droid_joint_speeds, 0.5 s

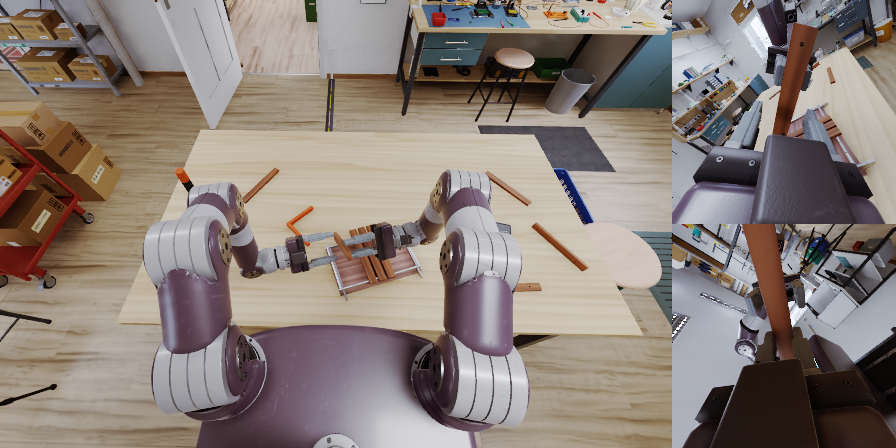R joints 8 71 19 80 -113 -94 145, 389 -26 1036, -27 96 0, -69 -19 -70, 26. L joints 11 59 49 77 -84 -90 -49, 410 26 1008, 28 -96 -2, -69 -19 -69, 59. Torso joints 859. Base. Camera 15 1 1722, 55 1 -83, 2 -100 0

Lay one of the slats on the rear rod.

[0.02, -0.06, 0.04, -0.03, 0.29, 0.23, -0.44, 0.77, 0.15, -0.34, -0.01, 0.34, 0.57, 0.21, 0.40, 0.36, 0.000, 0.000, 0.000, 0.000]
